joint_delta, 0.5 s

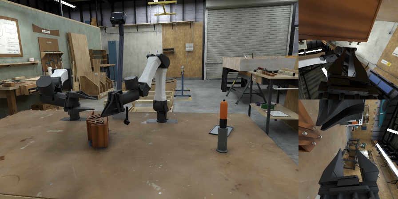R joints 21 50 47 30 19 47, 497 52 216, -10 97 -20, -15 18 97, 40. L joints 24 -4 141 -37 69 -4, 432 71 146, 69 -70 -17, 71 70 1, 14. Camera 1331 450 419, -96 -17 -21, -17 99 -3

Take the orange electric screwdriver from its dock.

L439390522571526504519
